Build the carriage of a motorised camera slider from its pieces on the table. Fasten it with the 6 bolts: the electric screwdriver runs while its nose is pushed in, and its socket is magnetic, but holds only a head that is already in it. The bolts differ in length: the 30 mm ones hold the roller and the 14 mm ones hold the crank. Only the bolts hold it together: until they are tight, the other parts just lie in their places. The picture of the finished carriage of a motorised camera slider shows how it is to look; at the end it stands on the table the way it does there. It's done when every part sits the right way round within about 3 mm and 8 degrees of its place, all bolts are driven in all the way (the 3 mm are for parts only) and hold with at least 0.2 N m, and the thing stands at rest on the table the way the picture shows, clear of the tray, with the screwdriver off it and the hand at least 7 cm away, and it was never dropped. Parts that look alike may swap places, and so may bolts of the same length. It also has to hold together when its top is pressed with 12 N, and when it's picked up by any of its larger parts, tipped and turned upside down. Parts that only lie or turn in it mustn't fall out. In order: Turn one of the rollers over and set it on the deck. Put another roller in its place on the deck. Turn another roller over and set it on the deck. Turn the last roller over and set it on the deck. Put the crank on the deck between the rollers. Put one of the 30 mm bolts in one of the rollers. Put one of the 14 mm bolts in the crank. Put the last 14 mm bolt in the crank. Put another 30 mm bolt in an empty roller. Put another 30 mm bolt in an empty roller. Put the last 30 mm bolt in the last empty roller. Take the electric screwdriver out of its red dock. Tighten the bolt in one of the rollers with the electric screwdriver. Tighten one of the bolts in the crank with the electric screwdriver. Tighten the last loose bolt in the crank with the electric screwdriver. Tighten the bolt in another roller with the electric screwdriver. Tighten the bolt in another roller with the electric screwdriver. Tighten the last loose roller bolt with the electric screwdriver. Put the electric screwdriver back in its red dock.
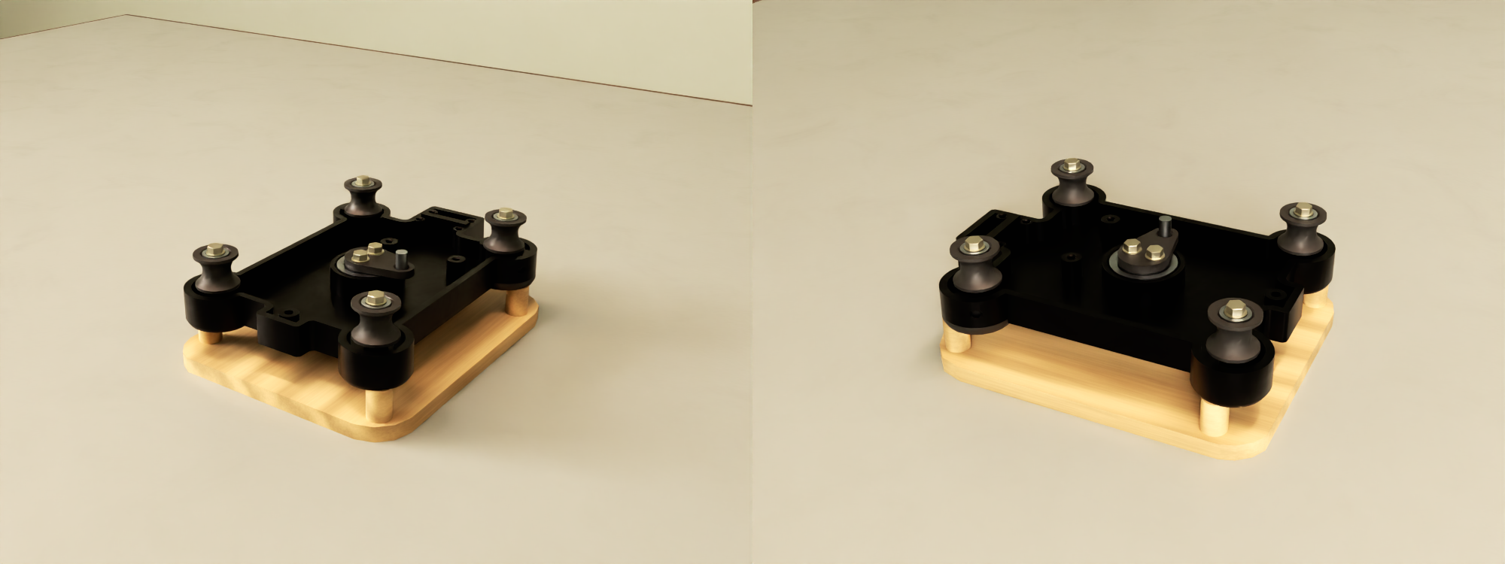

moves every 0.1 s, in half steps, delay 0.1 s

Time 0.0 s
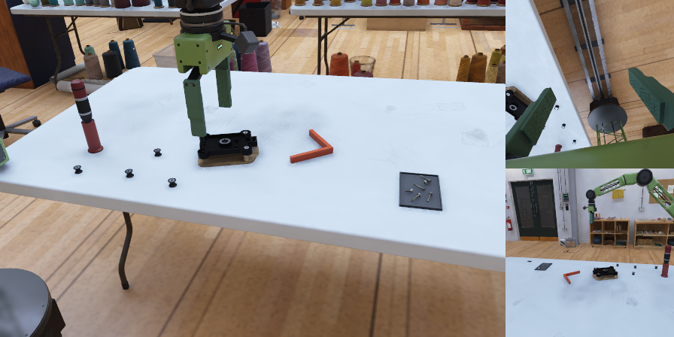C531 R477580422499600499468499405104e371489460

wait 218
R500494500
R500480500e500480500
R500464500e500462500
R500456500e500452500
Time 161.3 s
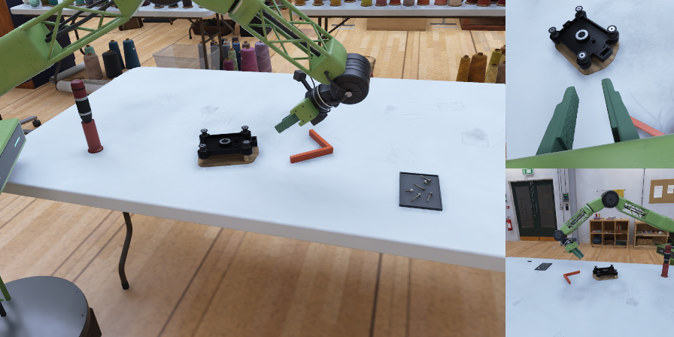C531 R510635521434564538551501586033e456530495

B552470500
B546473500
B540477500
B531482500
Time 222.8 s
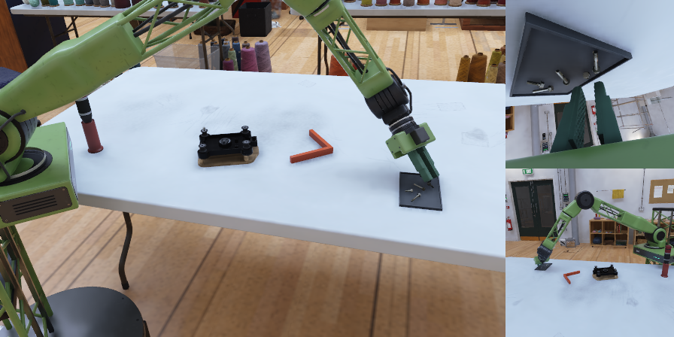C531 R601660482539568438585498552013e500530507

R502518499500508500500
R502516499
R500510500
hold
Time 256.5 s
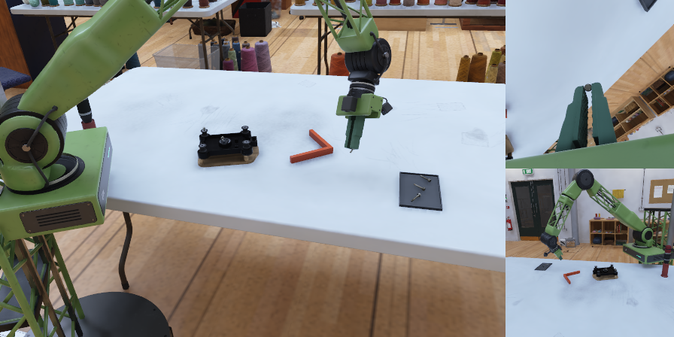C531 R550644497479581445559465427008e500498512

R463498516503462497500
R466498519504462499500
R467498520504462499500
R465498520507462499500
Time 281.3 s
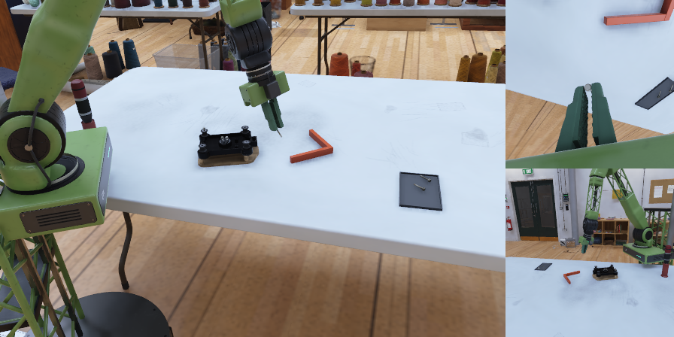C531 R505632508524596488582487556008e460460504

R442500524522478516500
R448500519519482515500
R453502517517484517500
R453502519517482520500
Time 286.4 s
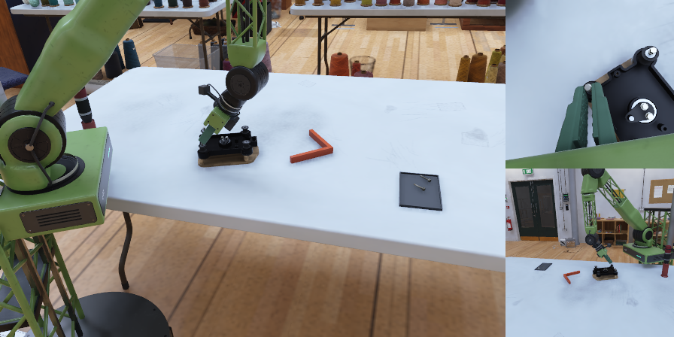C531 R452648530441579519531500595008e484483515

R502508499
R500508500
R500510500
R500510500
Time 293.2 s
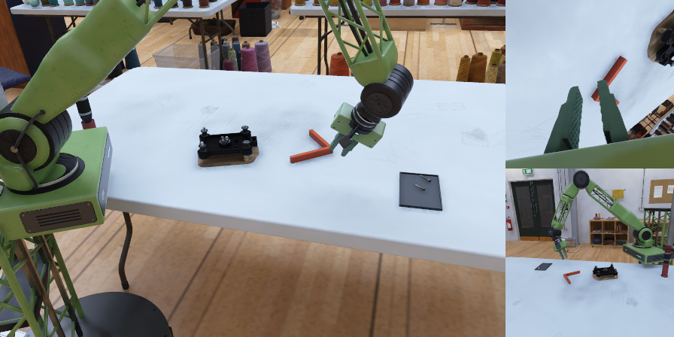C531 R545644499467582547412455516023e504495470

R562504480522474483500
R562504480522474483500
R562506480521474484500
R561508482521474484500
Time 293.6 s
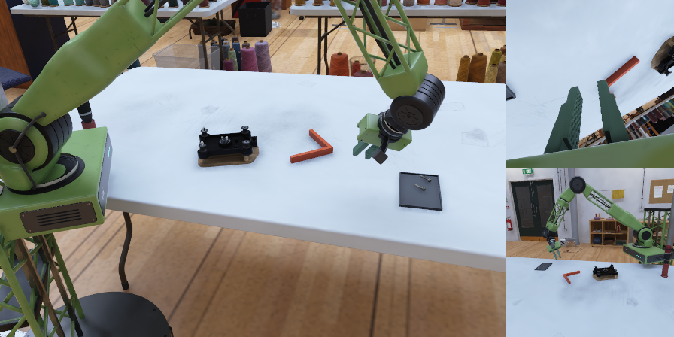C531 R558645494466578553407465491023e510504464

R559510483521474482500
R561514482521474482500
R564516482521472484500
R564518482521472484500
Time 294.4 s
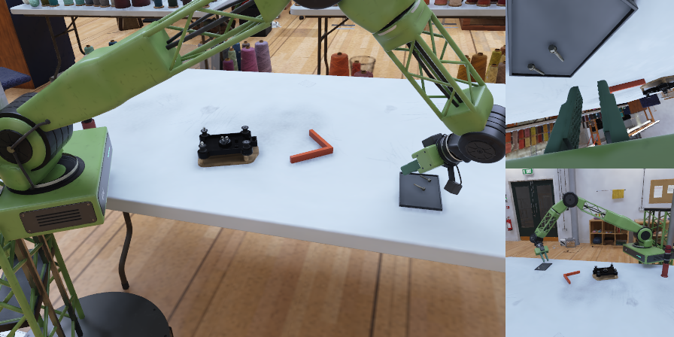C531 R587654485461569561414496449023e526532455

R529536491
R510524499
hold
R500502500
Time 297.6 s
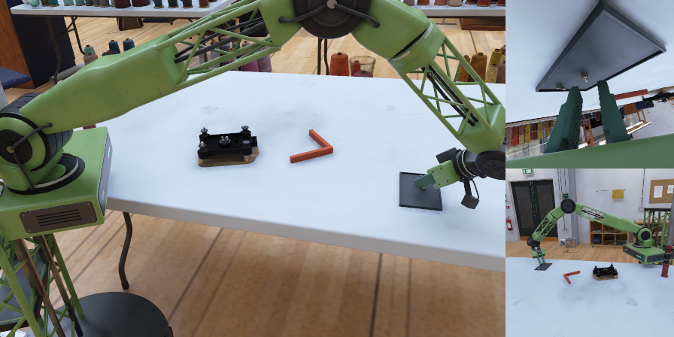C531 R590660484461568561415498448023e529539454

R503522503500514500500
R501516502
R503508500
hold
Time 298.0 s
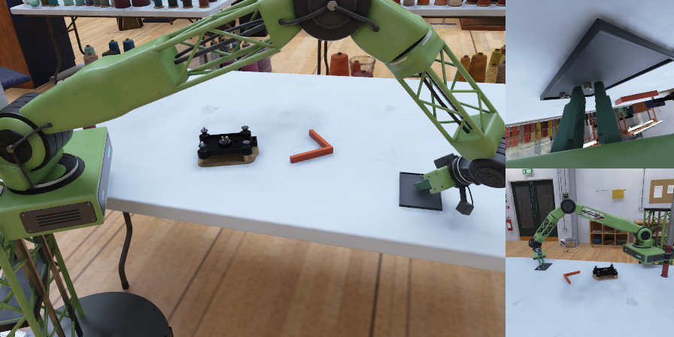C531 R591663484466568565411498454014e529540453

R500500500
R500502500500500500486
R500500500
hold
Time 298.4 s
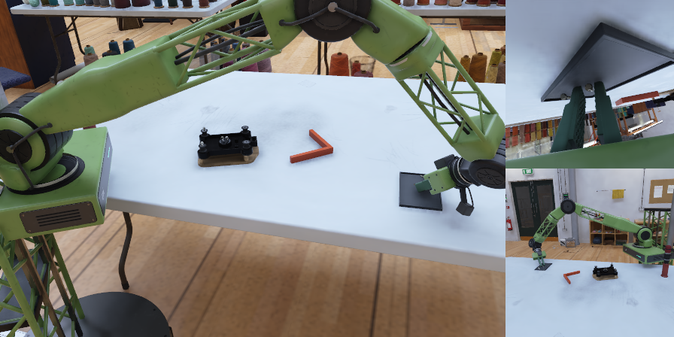C531 R591664484466568564411498454010e530541453

hold
hold
hold
hold
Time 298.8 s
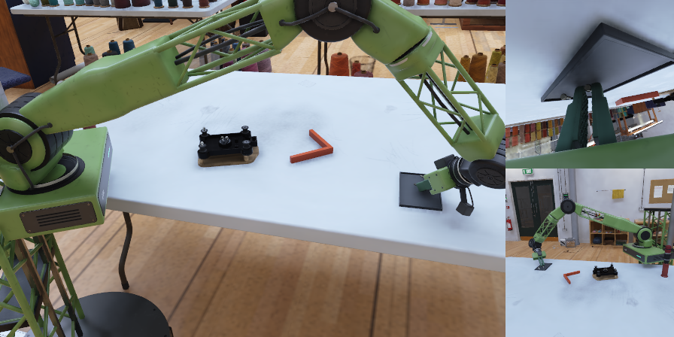C531 R591664484466568564411499454008e530541453

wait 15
R498494501
R494480502
R482470510498502504500
R457470527493504514500
R439476540490508522500
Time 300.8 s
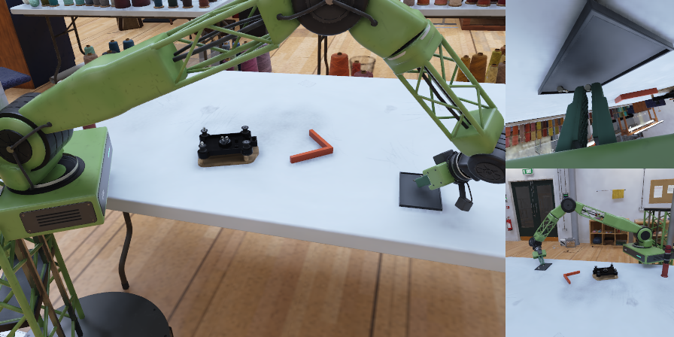C531 R588659486465568564410496456008e527534455

R438480538485512526500
R444488530481516527500
R449490526481518527500
R450492528480518526500
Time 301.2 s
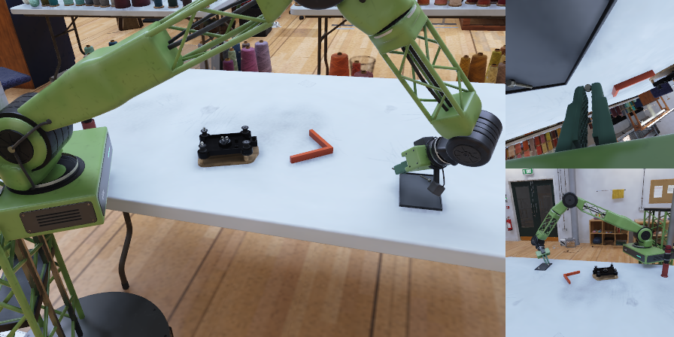C531 R577656493459568561409477465008e524527460

R451492526477518525500
R451494526477518525500
R451492526478518524500
R451488526478518524500
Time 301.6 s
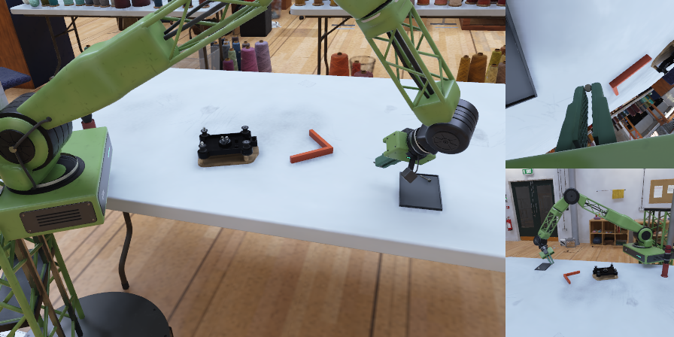C531 R566654499455570556412456483008e521521466

R453486528476518524500
R453490528474518522500
R451490529476518521500
R450490528476518521500
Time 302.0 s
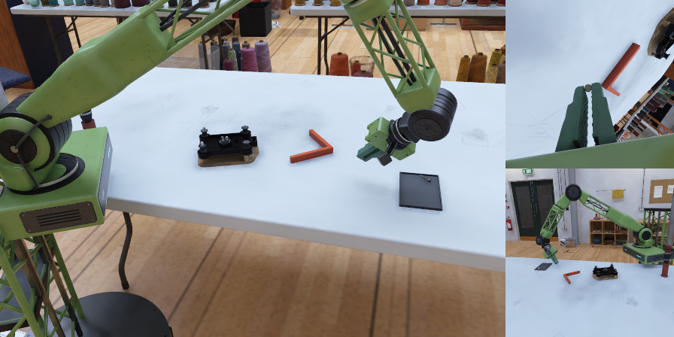C531 R556651505450571550420440505008e518514473

R450488531473518521500
R450486531472518519500
R448488529473518518500
R450490531473518518500
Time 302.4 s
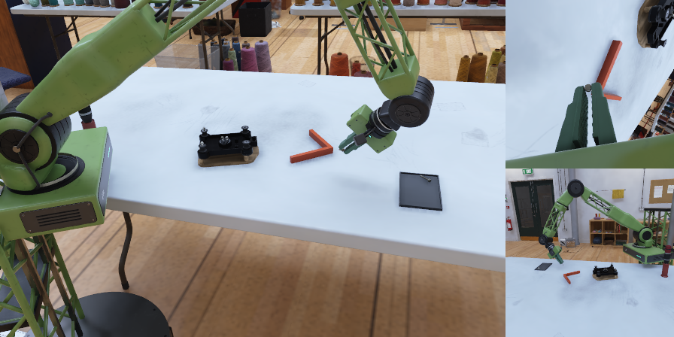C531 R543648513446572542434432531008e512507482

R448490532472518516500
R447490533472518516500
R448490532471518515500
R449490533469518513500
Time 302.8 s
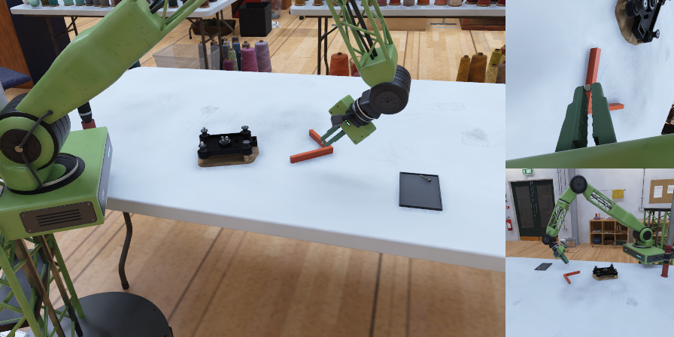C531 R532646520442574535448433554008e507501490

R447490533469518513500
R445490534469518511500
R445492537469518511500
R443492539468518509500
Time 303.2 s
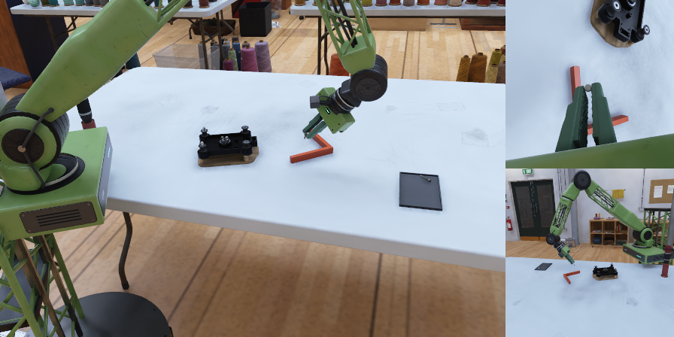C531 R522644526440575527461443572008e503497497

R445490537468520509500
R444486536468520506500
R445488537467518505500
R442490540467518505500
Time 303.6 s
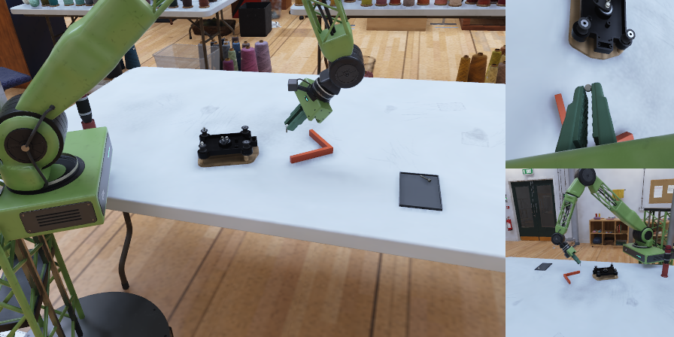C531 R510642535439577518476460588008e496492507

R443490539467518502500
R442490540469518501500
R437492544467518499500
R433496545469516501500
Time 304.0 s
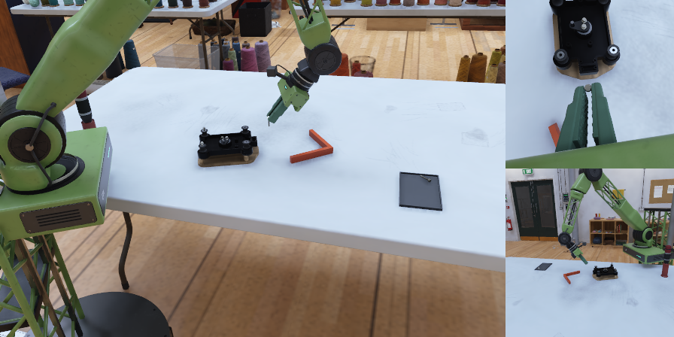C531 R497640543439579507489483598008e488487519

R427502547474510501500
R433512539481502503500
R462524523489500502500
R488528508
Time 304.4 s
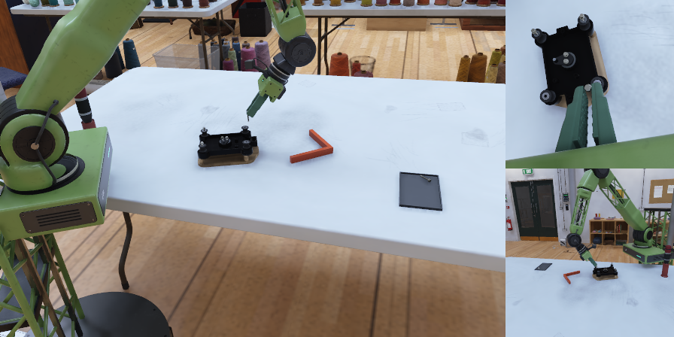C531 R481641554439579495496504600008e480487534

R500518503
R498504501501498502500
hold
R500500500500500500500
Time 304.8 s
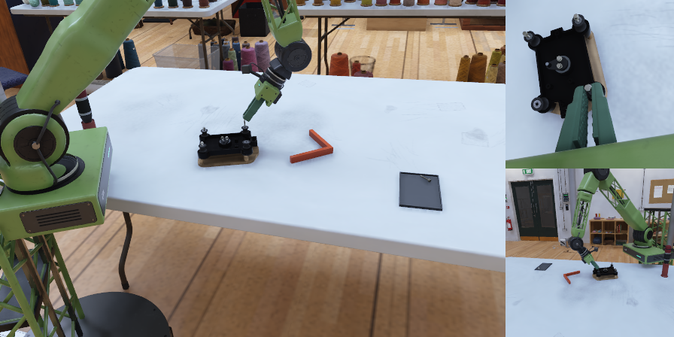C531 R481645554439579494496504600008e481488535

hold
hold
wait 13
R502502499
R502504499
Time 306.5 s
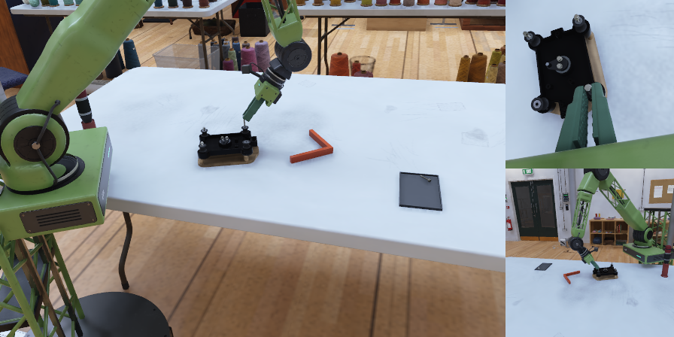C531 R481645554439579494496504600008e481488535

R502504499
R500504500
R500504500
R500504500
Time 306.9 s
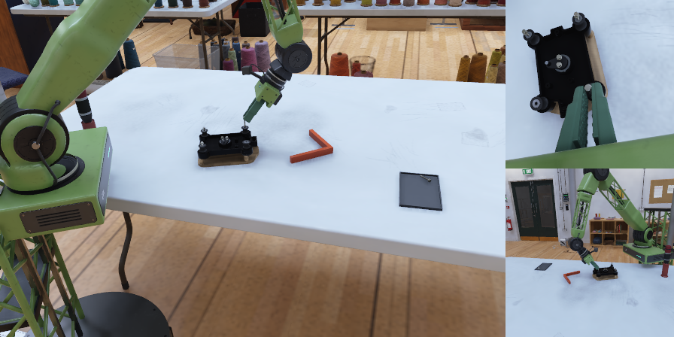C531 R481646554439579494496504600008e482489535

hold
R500504500
hold
R500504500
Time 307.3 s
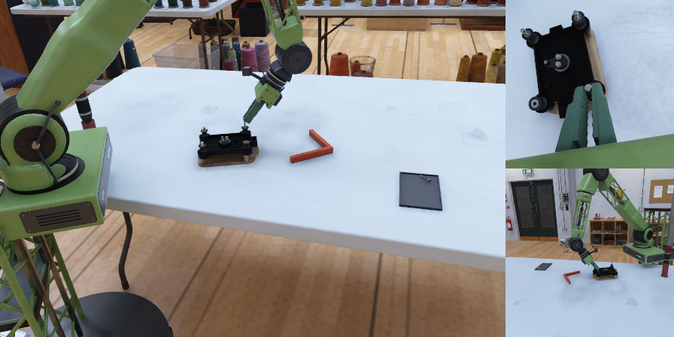C531 R481646554439579494496504600008e482490535

R500504500
R500506500
R500508500
R500508500
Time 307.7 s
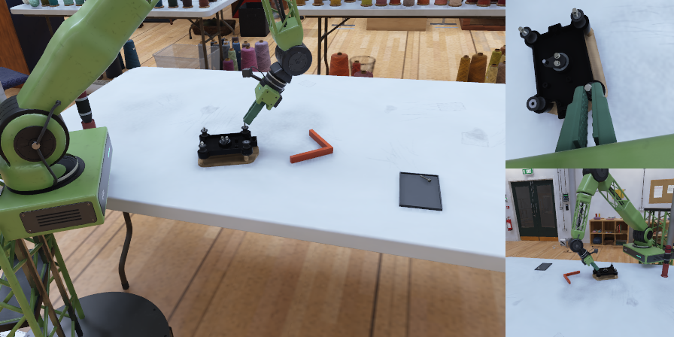C531 R481648554439579494496504600008e483491536

R500508500
R500508500
R500510500
R500510500
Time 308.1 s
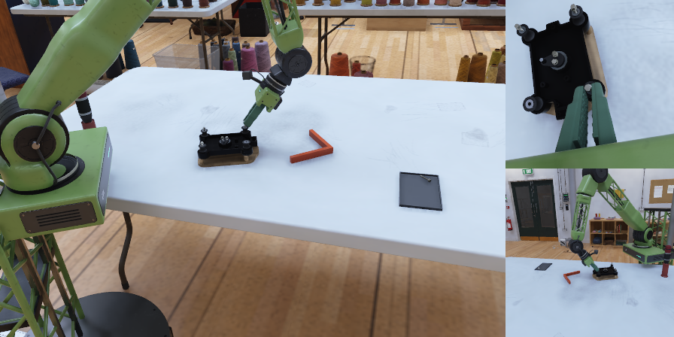C531 R481650554439579494496504600008e484492536

R500506500
hold
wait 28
R500500500500500500514
R500500500500500500505
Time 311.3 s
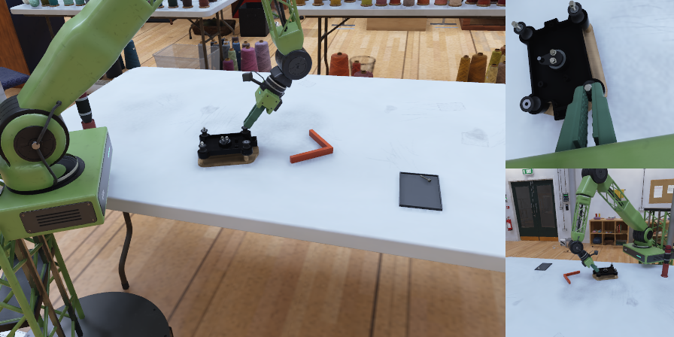C531 R481650554439579494496504600008e484493537

hold
hold
R503498500
R509486498
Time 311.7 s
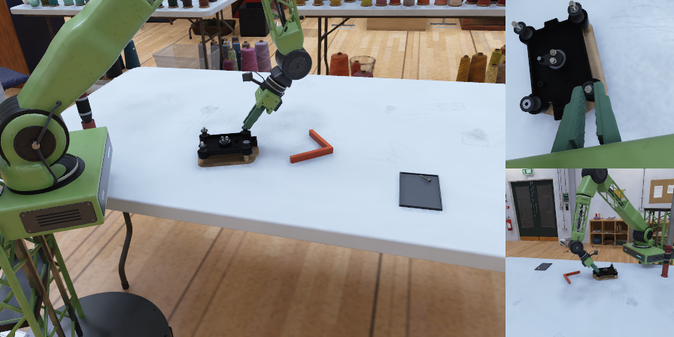C531 R481650554439579494496504600013e484493536

R519474494502502499503
R545474482509502495500
R570484471517500496500
R578494464526494499500
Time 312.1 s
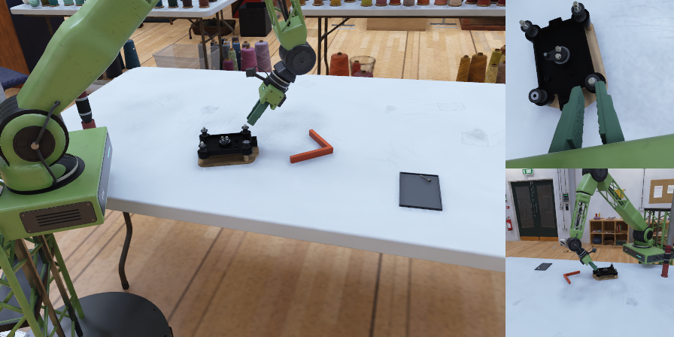C531 R488646551440580498497500600016e486490529

R572502464530486501500
R568504465531482499500
R565506468533480498500
R563506469531482497500
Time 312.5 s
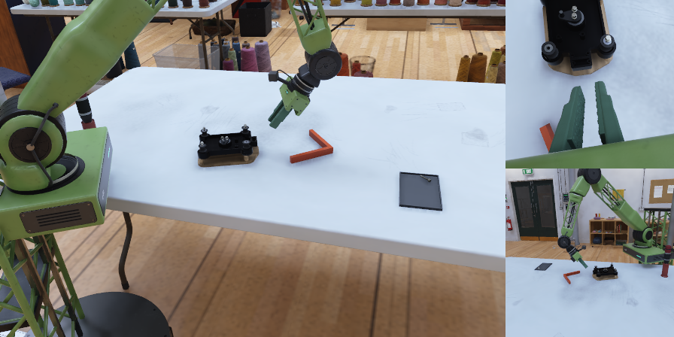C531 R502646544440579509488481597016e492492520

R562506467531482497500
R560506466532480494500
R560508469530482492500
R557506471530482492500
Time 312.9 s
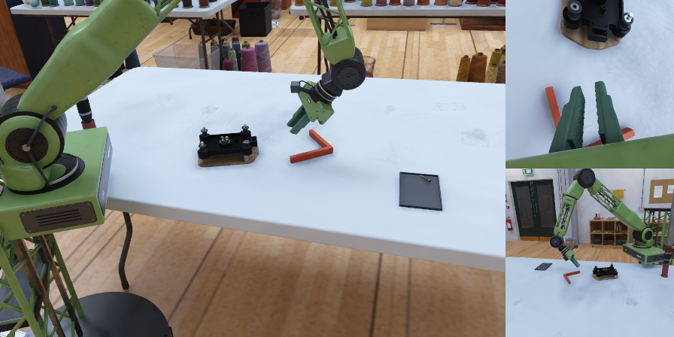C531 R515647537440578519474459587016e500497509

R557506471532482491500
R556502470531482489500
R555502468529480488500
R554504471531480487500
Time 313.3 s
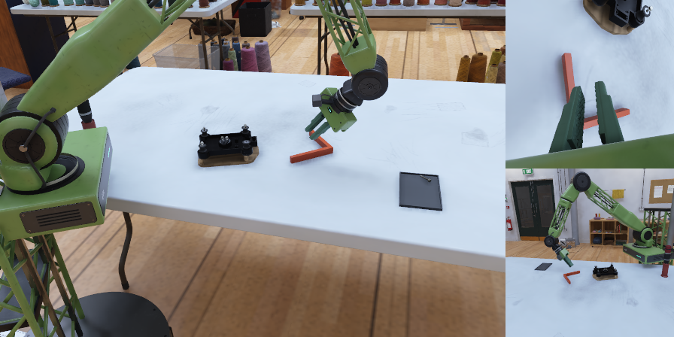C531 R528648531442576528459443571016e506501500

R554506474531482487500
R556506473528482486500
R557506474528482484500
R556506473527482482500
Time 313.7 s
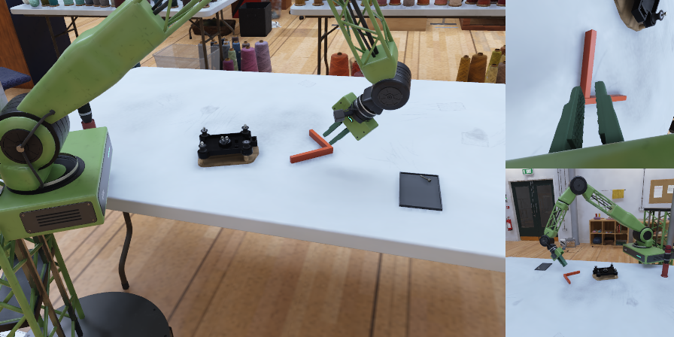C531 R540649524444575537444434550016e511506491

R553506472527482482500
R551506474527482482500
R550508472527482482500
R552506471525482481500
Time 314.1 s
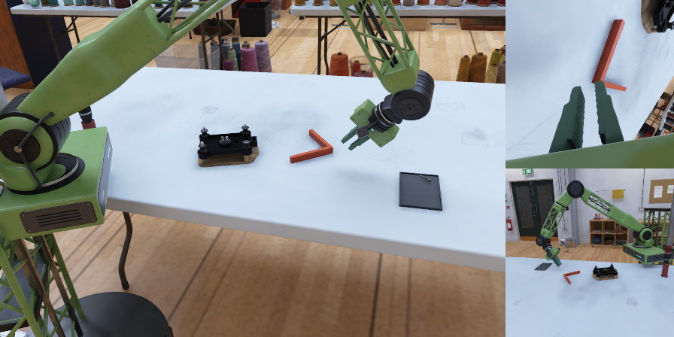C531 R551650518448573544430434527016e515512484

R553506472524482479500
R550506472524482479500
R549504474524482479500
R550502472524482476500
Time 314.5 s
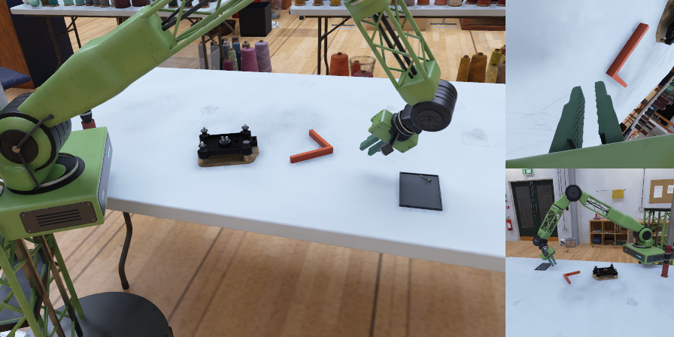C531 R563652512452572551418442505016e519517477

R551504474523482475500
R550508475522482476500
R550508475522482476500
R550506475522482476500
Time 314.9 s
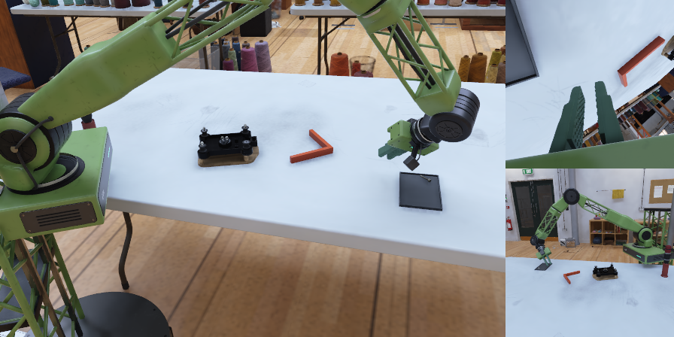C531 R573653506457570557410458484016e522523470

R550506475520482474500
R551506474520482474500
R553506470519484473500
R560514469516486473500
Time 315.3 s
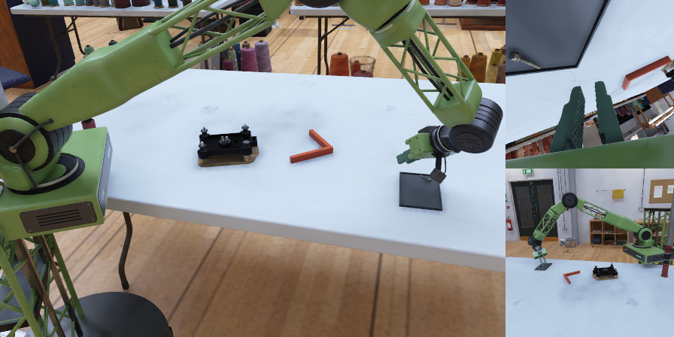C531 R585654500462569562408480466016e526530465

R563516469512490477500
R546524476507496486500
R524524487503500495500
R507514496
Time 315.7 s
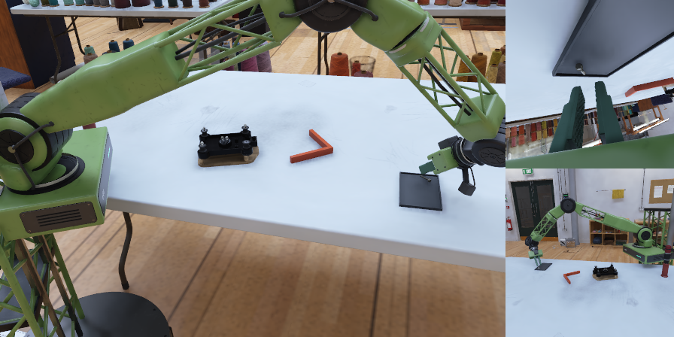C531 R597658494467568565409497458016e530539459

hold
R500500500
hold
hold
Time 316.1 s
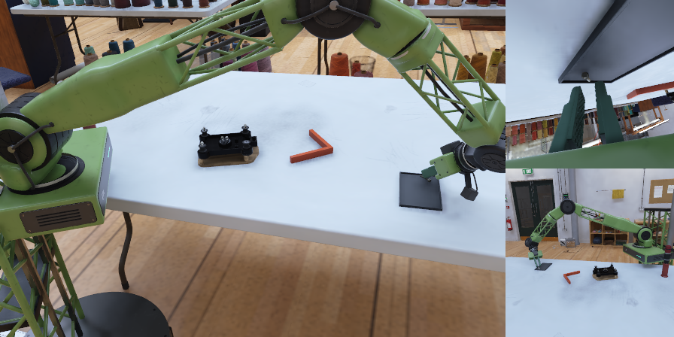C531 R598660493468568566409498458016e530541459

hold
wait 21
R500500500500500500503
R500506500500500500503
R501514502500500500503
